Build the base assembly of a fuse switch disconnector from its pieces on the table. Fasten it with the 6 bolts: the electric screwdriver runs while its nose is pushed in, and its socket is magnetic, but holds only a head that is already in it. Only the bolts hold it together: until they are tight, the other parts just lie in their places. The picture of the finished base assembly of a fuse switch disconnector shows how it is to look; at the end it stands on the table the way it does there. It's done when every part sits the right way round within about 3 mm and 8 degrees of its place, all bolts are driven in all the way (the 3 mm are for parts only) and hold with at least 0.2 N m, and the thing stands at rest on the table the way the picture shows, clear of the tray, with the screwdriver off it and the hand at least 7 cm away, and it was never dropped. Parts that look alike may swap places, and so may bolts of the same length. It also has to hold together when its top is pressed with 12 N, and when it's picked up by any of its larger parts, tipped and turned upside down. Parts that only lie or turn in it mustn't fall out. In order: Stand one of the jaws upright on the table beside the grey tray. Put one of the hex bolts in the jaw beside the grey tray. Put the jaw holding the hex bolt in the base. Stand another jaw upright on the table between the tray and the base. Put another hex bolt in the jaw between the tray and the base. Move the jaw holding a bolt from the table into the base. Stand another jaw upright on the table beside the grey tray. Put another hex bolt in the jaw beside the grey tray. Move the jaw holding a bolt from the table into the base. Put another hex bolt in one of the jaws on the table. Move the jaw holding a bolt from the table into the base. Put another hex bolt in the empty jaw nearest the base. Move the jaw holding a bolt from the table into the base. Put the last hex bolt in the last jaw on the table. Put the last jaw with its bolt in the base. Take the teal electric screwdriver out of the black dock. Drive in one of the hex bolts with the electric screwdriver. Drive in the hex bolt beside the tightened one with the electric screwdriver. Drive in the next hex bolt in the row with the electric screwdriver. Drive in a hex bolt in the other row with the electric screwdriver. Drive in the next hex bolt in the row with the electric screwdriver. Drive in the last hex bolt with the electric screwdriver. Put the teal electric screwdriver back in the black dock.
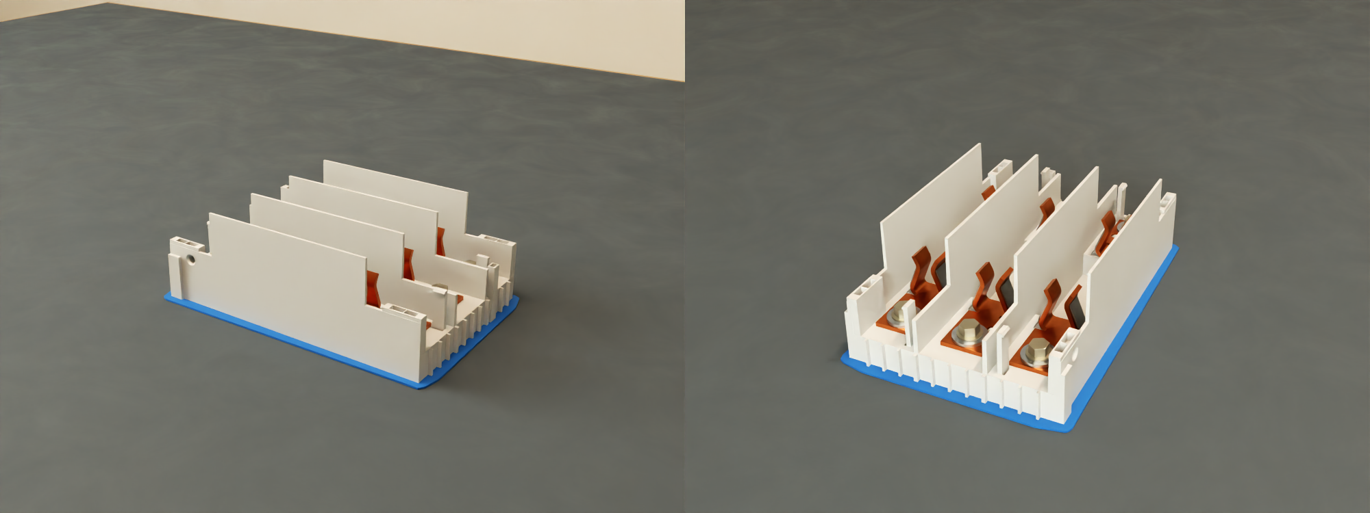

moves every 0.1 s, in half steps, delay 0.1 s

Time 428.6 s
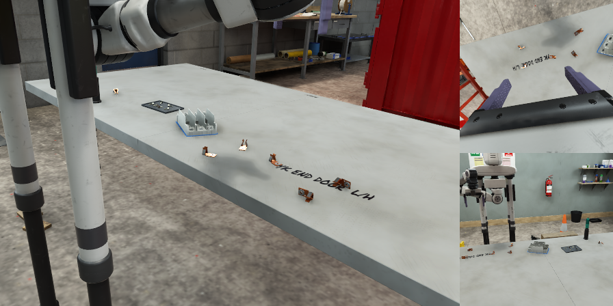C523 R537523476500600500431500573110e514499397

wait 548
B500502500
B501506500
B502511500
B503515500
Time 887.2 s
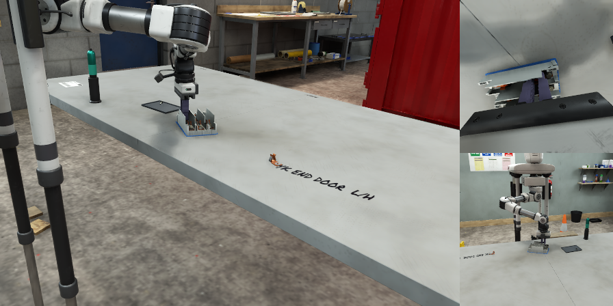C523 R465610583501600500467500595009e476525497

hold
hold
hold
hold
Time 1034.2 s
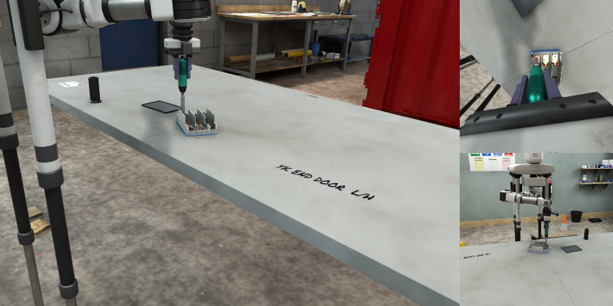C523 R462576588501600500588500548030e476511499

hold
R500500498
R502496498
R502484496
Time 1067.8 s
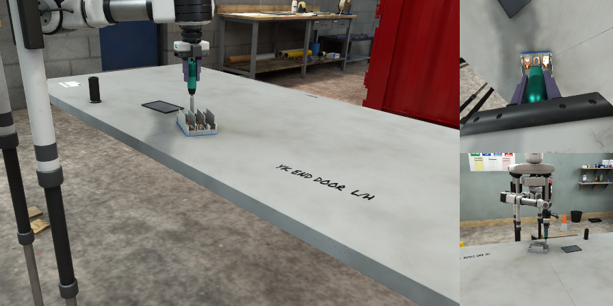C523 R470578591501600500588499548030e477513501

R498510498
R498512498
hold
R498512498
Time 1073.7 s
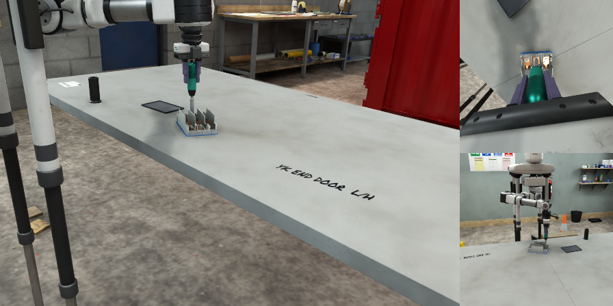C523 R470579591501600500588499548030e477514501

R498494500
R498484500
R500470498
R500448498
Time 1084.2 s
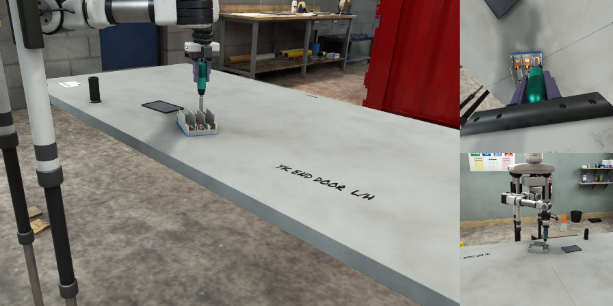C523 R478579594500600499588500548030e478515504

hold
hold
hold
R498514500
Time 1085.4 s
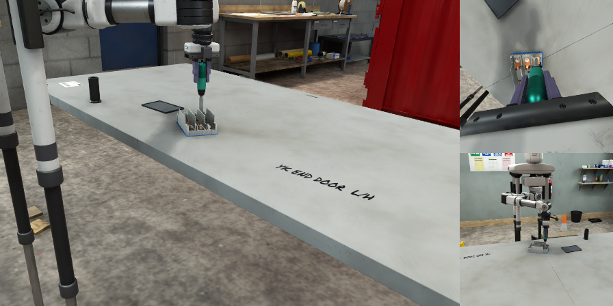C523 R478579594500600500588500548030e478515504

hold
hold
hold
hold
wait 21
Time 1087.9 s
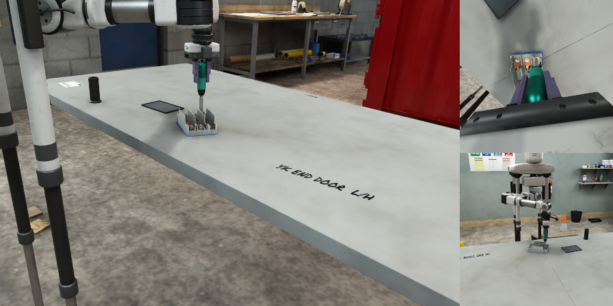C523 R478579594500600500588500548030e478515504

hold
R498510500
R498508500
R498498500
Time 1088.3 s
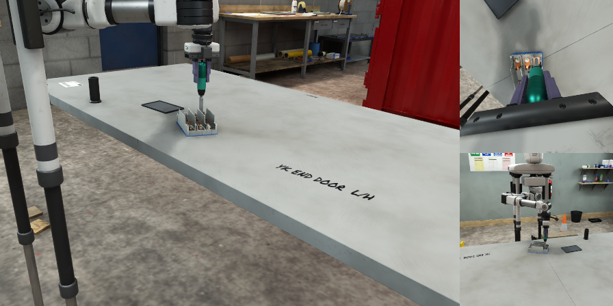C523 R478579594500600500588500548030e478515504

R496488502
R498472500
R502452494
R507434482
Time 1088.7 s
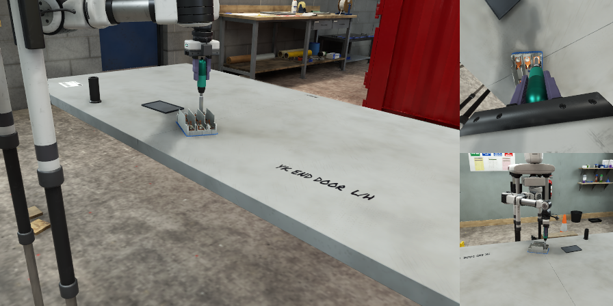C523 R478574594499600499588501548030e477512504

R514432467
R521440449
R526458429
R528478414
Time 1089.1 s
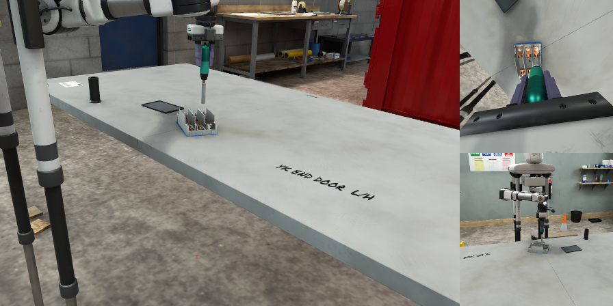C523 R482562584499600499588501548030e474507494

R523496409
R520512419
R517524435
R514528459
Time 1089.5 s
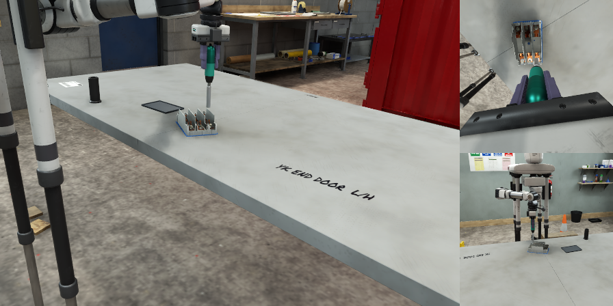C523 R486564568499600500588501548030e469508480

R507524480500500500500
R502514494
hold
hold
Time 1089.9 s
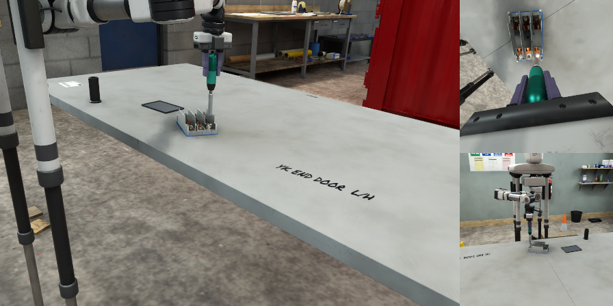C523 R487568565499600500588501548030e468510477

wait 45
R500500500
R502504502
R504510502
R506520502
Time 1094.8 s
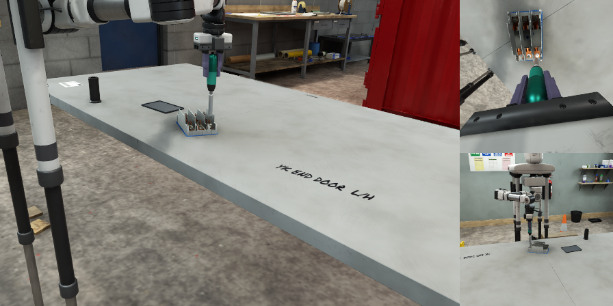C523 R488569565499600500588501548030e468511477

R504526500
R504528500
R502526502
R502518502
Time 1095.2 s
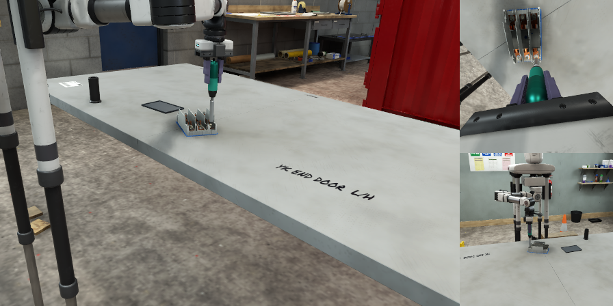C523 R489575565499600500588501548030e469514478

R502510500
R502504498
hold
hold
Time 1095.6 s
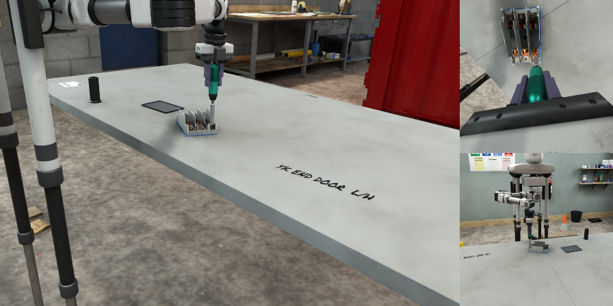C523 R489576565499600500588501548030e469514478

R498504502
hold
R496504504
R496504504
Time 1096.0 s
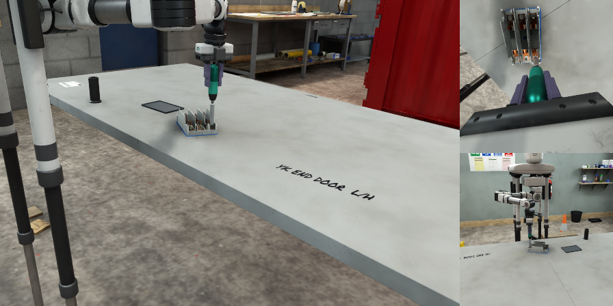C523 R489576566499600500588501548030e469514478

R496504504
hold
R498502502
hold
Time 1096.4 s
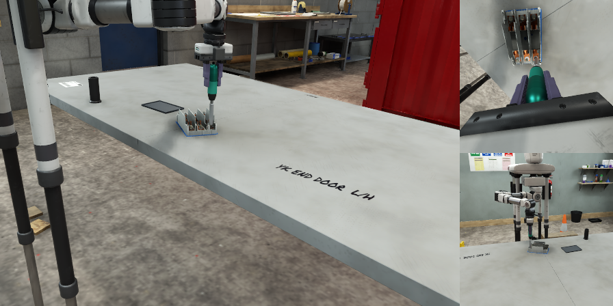C523 R488576566499600499588502548030e469514479

hold
hold
hold
hold
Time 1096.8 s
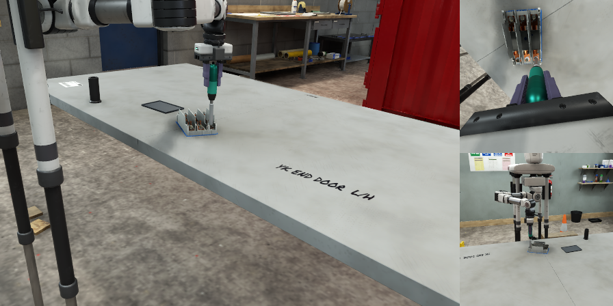C523 R488576566499600499588502548030e469514479

hold
hold
hold
hold
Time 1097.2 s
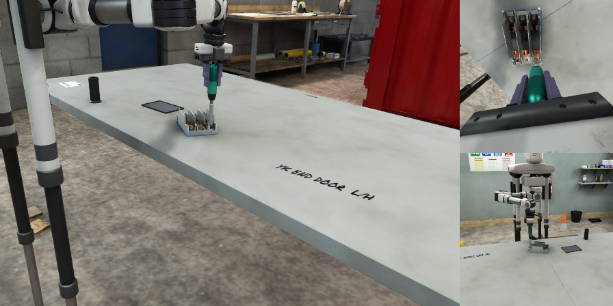C523 R488576566499600499588502548030e469514479

hold
hold
hold
hold
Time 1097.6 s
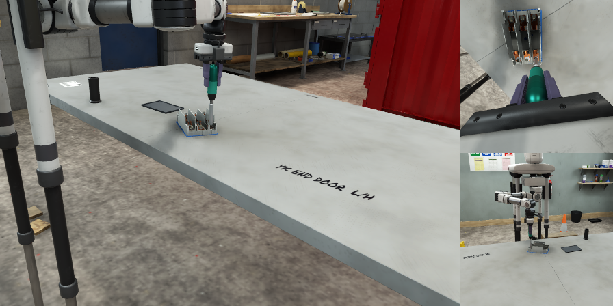C523 R488576566499600499588502548030e469514479

hold
hold
hold
hold
hold
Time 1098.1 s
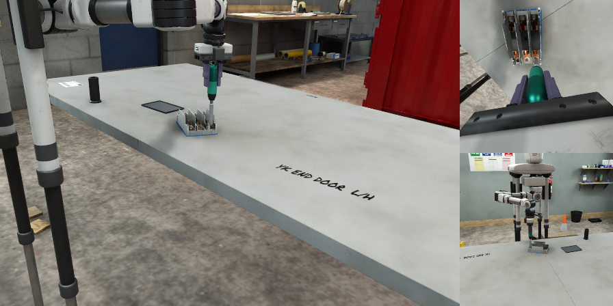C523 R488576566499600499588502548030e469514479

hold
hold
hold
hold
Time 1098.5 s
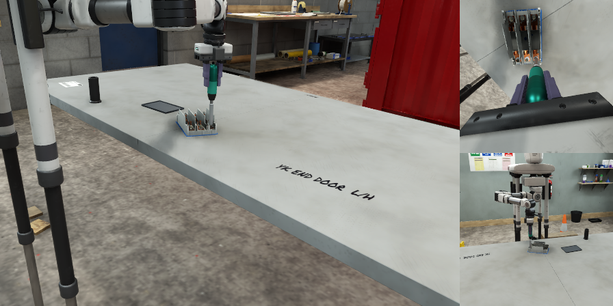C523 R488576566499600499588502548030e469514479

hold
hold
hold
hold
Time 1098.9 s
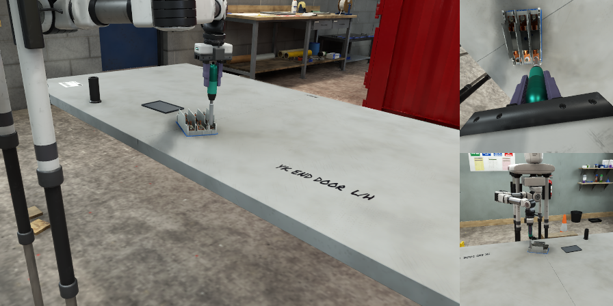C523 R488576566499600499588502548030e469514479

hold
hold
hold
hold
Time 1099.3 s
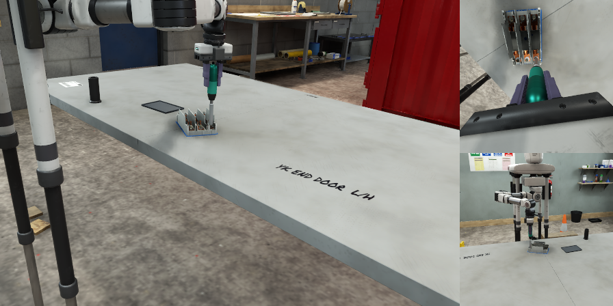C523 R488576566499600499588502548030e469514479

hold
hold
hold
hold
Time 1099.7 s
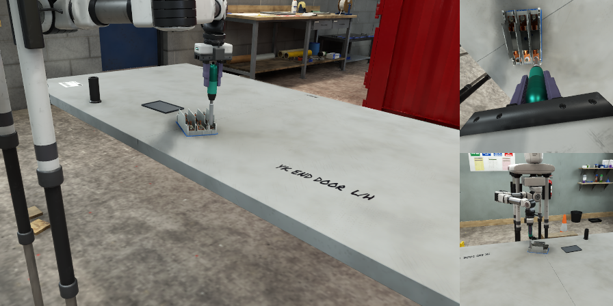C523 R488576566499600499588502548030e469514479

hold
hold
hold
hold
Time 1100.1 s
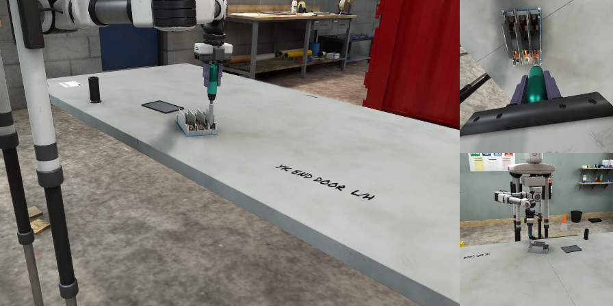C523 R488576566499600499588502548030e469514479

hold
hold
hold
hold
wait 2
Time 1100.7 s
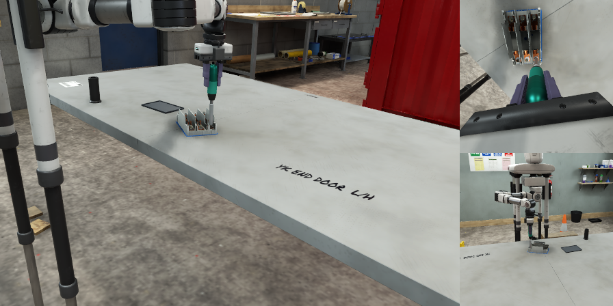C523 R488576566499600499588502548030e469514479

hold
hold
hold
hold
hold
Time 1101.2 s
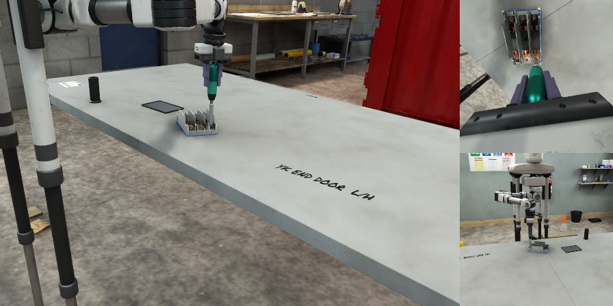C523 R488576566499600499588502548030e469514479

hold
R500496500
R502490500
R502480496
